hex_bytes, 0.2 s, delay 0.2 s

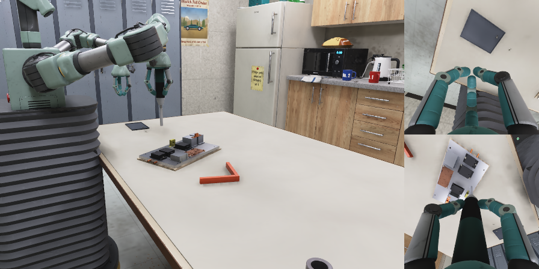R -163 160 1180, 1 100 1, -81 1 59, 27, tips 0 -23 146, 18 11 146, -18 10 146. L -427 229 1616, -1 100 0, 100 1 -5, 7, tips 0 12 147, 10 -6 147, -10 -6 147. Base. Camera 421, 0 27 96, 100 -1 0

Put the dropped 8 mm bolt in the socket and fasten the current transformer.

800800800800800800EA280080080080080080080080080070E8B88D88027ED492F1C800800800800800800800800800800800800
